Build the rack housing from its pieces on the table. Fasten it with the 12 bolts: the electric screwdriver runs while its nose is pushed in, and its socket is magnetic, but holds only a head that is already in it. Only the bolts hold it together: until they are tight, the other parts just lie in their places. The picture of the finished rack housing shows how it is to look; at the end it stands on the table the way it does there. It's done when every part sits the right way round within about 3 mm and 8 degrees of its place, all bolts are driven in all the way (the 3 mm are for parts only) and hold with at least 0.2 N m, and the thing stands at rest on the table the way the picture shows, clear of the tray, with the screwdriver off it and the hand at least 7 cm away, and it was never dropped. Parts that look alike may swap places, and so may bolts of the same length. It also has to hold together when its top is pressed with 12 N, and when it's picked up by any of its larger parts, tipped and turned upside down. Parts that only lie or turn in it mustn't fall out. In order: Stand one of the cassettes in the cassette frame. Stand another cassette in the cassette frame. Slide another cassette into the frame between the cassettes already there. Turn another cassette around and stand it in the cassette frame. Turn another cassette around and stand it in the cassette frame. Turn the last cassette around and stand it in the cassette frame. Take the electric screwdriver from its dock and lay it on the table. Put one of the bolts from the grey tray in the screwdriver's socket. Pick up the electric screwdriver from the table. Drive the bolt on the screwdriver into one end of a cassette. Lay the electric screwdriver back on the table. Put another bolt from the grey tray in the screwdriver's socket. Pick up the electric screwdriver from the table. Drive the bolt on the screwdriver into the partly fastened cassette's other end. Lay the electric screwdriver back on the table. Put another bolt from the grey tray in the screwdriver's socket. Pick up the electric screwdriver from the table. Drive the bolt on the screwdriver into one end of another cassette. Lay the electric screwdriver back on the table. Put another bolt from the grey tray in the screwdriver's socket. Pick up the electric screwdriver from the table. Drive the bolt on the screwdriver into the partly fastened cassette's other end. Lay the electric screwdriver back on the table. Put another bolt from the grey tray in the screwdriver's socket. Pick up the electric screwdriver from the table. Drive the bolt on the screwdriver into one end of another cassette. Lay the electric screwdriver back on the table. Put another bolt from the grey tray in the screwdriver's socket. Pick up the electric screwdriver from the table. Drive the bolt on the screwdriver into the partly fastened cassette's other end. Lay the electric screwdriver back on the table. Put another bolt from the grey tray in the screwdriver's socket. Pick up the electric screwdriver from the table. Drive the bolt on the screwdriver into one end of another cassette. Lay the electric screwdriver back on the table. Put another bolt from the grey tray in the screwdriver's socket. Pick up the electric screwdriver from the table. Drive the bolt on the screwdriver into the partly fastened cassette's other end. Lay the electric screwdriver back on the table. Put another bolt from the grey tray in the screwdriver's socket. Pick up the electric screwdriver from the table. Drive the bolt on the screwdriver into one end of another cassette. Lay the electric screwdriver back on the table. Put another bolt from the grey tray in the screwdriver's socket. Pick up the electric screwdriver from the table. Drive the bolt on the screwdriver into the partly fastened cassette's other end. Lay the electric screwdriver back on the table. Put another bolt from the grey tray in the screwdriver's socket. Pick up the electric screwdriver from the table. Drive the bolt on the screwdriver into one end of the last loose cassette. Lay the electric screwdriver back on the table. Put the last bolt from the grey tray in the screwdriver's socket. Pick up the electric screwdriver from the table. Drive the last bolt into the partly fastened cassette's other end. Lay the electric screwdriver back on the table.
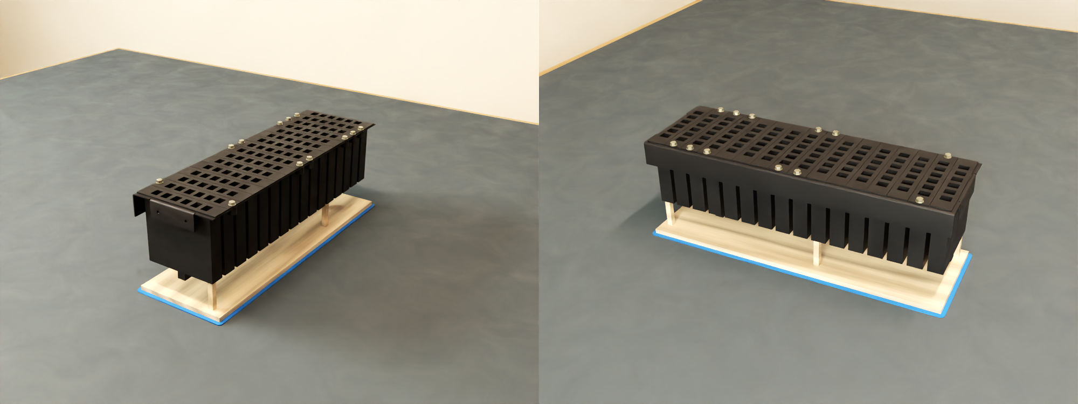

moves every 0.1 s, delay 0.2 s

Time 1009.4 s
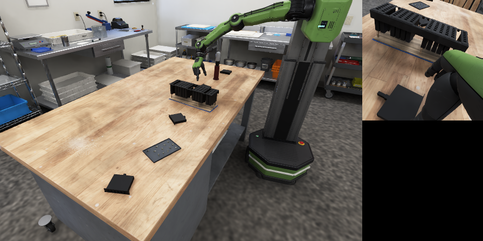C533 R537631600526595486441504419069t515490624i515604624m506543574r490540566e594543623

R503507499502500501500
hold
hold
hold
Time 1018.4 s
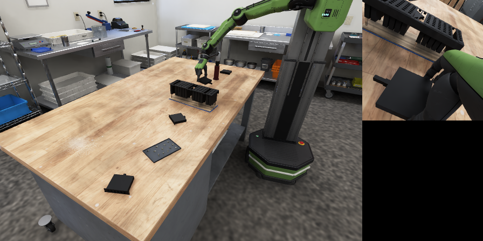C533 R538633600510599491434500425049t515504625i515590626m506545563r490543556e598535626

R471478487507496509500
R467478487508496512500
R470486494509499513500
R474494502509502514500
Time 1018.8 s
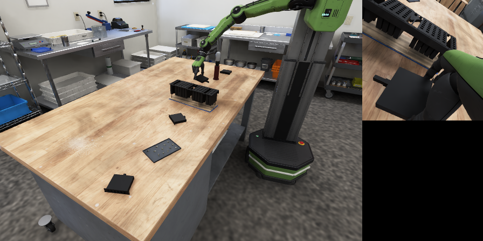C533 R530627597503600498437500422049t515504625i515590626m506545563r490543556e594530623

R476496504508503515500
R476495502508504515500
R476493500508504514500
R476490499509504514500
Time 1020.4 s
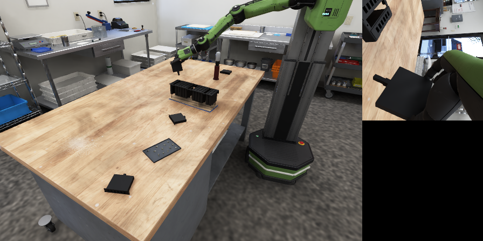C533 R491602600446564555423490437049t516504625i515590626m506545563r490543556e591530614

R497475502510510507500
R499474503510510506500
R500473503510511504500
R503473504509512502500
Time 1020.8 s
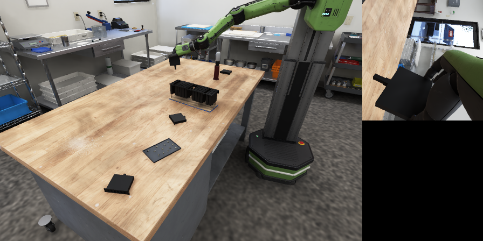C533 R489592601450549571416490447049t516504625i516590626m506545563r490543556e590532611

R505477505508511501500
R505481504506509501500
R505485504504507500500
R503490503503505500500
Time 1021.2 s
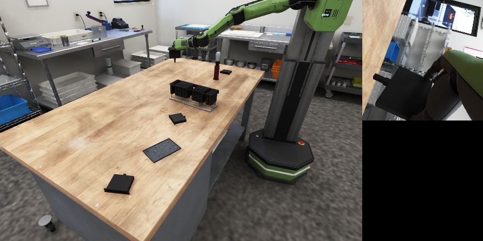C533 R490580603461537584408493461049t516504625i516590626m506545563r490543556e588532608

R502495502
hold
hold
hold
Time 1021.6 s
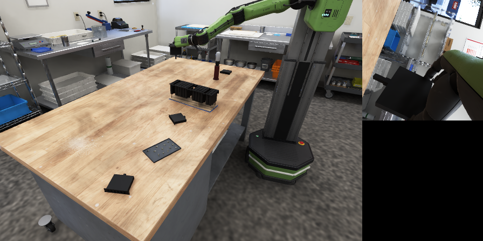C533 R491576605467533589406494468049t516504625i516590626m506545563r490543556e588532606

B500500499
R500500504500500500500 B500500492
R499502515501502500500 B500500477
R498504532501506501500 B500500459
R499505546501508501500 B500500445
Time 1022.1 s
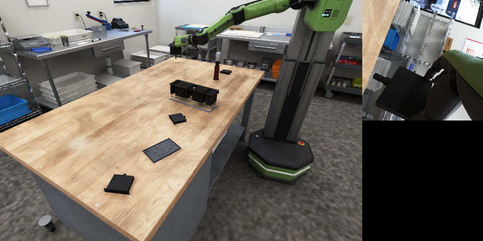C533 R491576607468532589405494468049t516504625i516590626m506545563r490543556e588532607

R501505548502507501500 B500500437
R504503538501505501500 B500500434
R505501521501503501500 B500500436
R502499503500501500500 B500500444
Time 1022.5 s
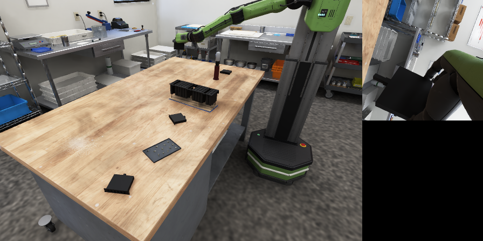C533 R499578656491530595400493493048t516504625i516590626m506545563r490543556e593533626

R497498486500498500500 B500500457
R491496469499495500500 B500500474
R487494456499493499500 B498500491
R487492453498493499500 B488500500
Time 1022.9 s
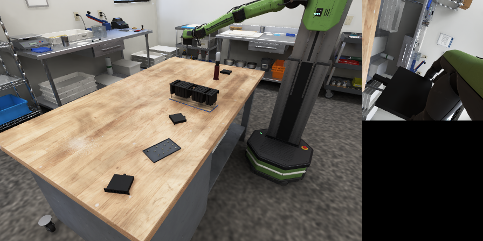C533 R515578694508530595401493511048t516504625i516590626m506545563r490543556e602533646

R491493463498494500500 B473500501
R497496482499496500500 B459500500
B450500499
B449500499
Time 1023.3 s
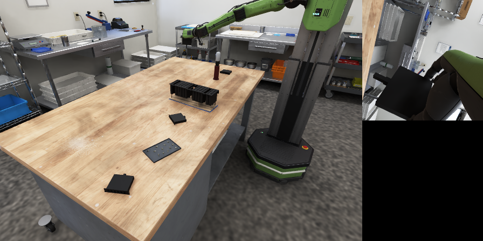C533 R513576683501532595400494503048t516504625i516590626m506545563r490543556e605532651

R500500500 B455500499
B466500499
R498500495 B482500500
R498500494500500500500 B496500503
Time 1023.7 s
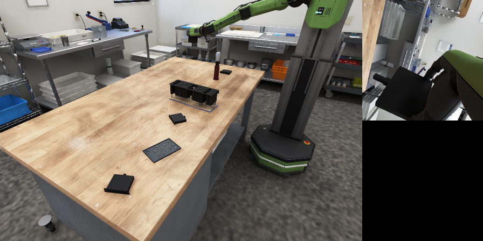C533 R527576701499533595400494501048t516504625i516590626m506545563r490543556e618531668

R496499489500499500500 B501500511
R495498481500497499500 B501500522
R495495475499495499500 B500500533
R497494472498495499500 B500500541
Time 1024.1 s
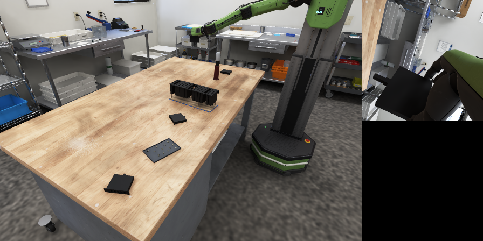C533 R528576700498533594400494499048t516504625i516590626m506545563r490543556e620532670

R498495472498495499500 B500500549
R498496473498495499500 B500500558
R498496474499495499500 B500500565
R500496477499495499500 B500500570
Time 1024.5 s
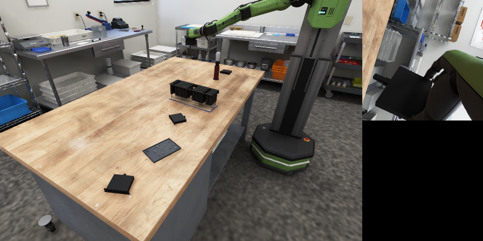C533 R518574664480535591402496480048t516504625i516590626m506545563r490543556e613532656

R503497481499496499500 B500500574
R503497485499497499500 B500500578
R503497487499497500500 B500500580
R503498491499498500500 B500500581
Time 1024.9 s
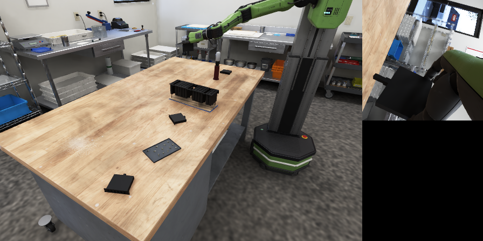C533 R513573609457538582411497454048t516504625i516590626m506545563r490543556e606532630

R502499495 B500500580
Rt501531497 B500500578
R499499502 B500500575
R497500506500501501500 B500500571
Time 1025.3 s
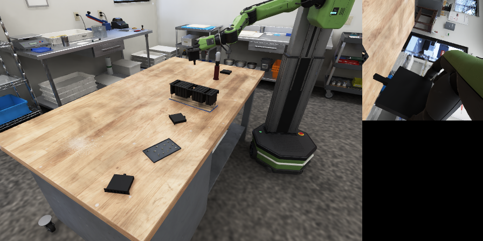C533 R521572553437539567427497432048t516504625i516589626m506545563r490543556e606532599

R495501509501502501500 B500500565
R493501512501503501500 B500500558
R490502514500504502500 B500500550
R487502516500504502500 B500500541
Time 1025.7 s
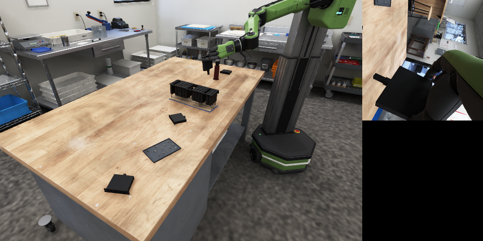C533 R537573512424538553442497419048t516504625i516589626m506545563r490543556e611532573

R485503518500505502500 B500500532
R483504520500505502500 B500500523
R481504521500505502500 B500500513
R480504522501506502500
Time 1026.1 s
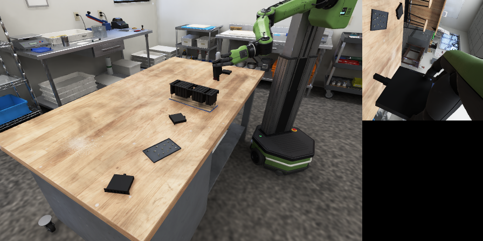C533 R546574494420536548447496415048t516504625i516589626m506545563r490543556e616531559

R482503521500506502500
R487502515500504502500
R493501509
hold
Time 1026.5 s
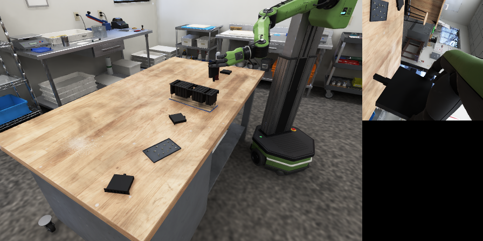C533 R540576499422533553442495419048t516504625i516589626m506545563r490543556e617532557

hold
hold
hold
hold
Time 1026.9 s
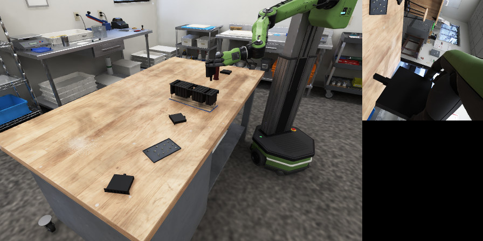C533 R538576501422532554441494419048t516504625i516589626m506545563r490543556e617531558

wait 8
R500503500
R500511500e500511500
R500518500e500518500
R500519500e500519500
R500514500
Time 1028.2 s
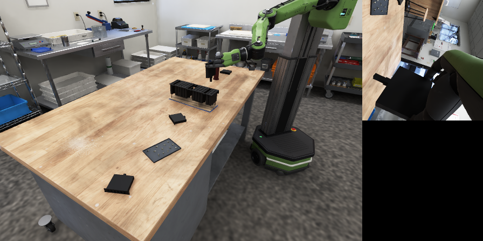C533 R538578502423532554441494419048t516504625i516589626m506545563r490543556e617534558

R501505500
hold
hold
hold
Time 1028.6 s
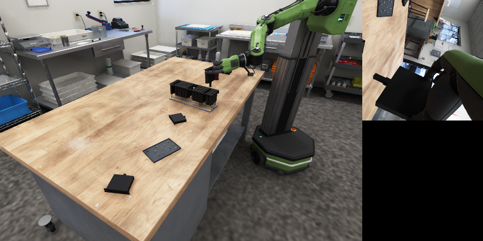C533 R538584501423532554441494419048t516504625i516589626m506545563r490543556e617540558

hold
hold
R501501501
R501504505500500501500
R502508510501500502500
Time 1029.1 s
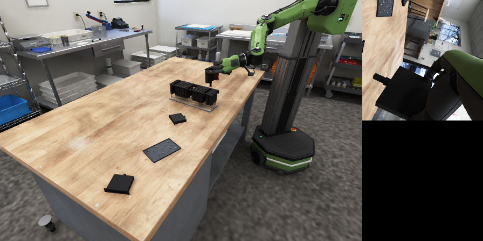C533 R538584501423532554441494419048t516504625i516589626m506545563r490543556e617539558

R502513517502500502500
R502517522502500502500
R502517525502500503500
R502515525502500503500
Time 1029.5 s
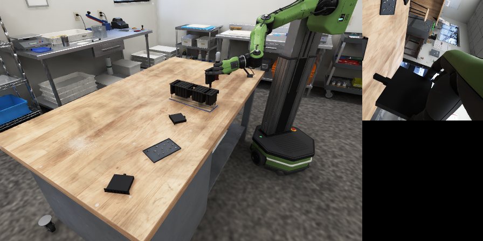C533 R539588506422530555441494419048t516504625i516589626m506545563r490543556e616539560

R501514526502501503500
R501513527502501502500
R502512525502500502500
R502509522502500502500
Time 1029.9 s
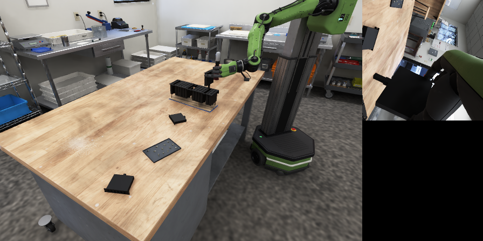C533 R540594517421525555442494419048t516504625i516589626m506545563r490543556e615538565

R502506516
R501504510
R501501504501500500500
R500500501
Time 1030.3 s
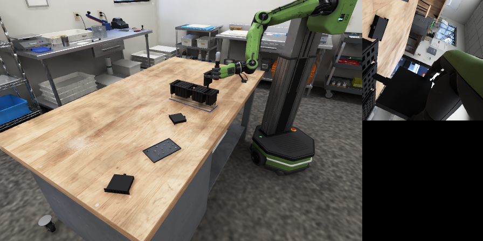C533 R540599526420521556442495419048t516504625i516589626m506545563r490543556e614536568

hold
R500500500500501500500
R501499500
hold
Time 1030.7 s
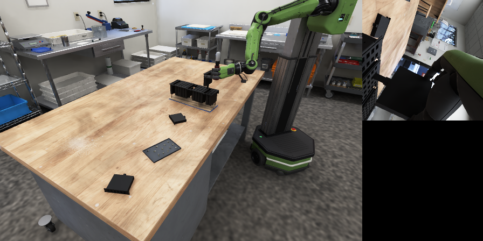C533 R540599527420521556442495419048t516504625i516589626m506545563r490543556e613536569

hold
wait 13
R500500501
R500502501499499499500
R501504502498499499500
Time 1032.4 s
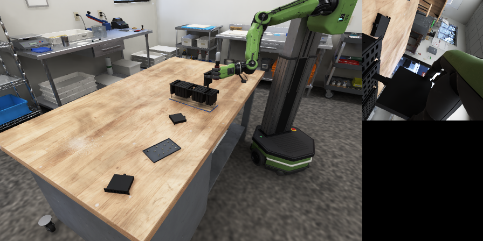C533 R540599527420521557441495419048t516504625i516589626m506545563r490543556e614537569

R501505501498499498500
R500505501
R500504501499500498500
R500504501498500498500
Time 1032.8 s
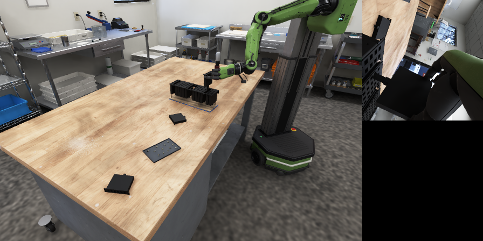C533 R540601528420523555442495418048t516504625i516589626m506545563r490543556e613536569

R499505501498500498500
R499505501499500498500
R499505500499500498500
R499505500498500498500
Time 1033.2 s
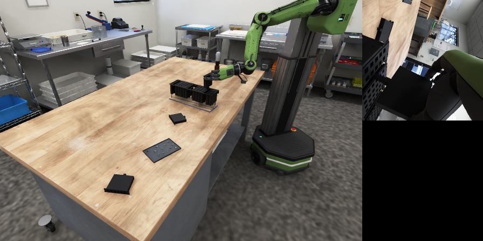C533 R540603528421527555442495419048t516504625i516589626m506545563r490543556e614537570

R499505501498500498500
R499505501499500498500
R499505500499500498500
R500504500
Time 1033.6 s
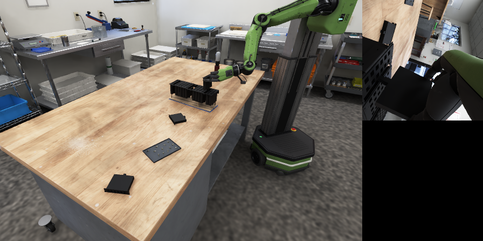C533 R539606528421530554442495419048t516504625i516589626m506545563r490543556e614539570

R500502500499499499500
R499503501499499499500
R499503501499500499500
R500502500499500499500
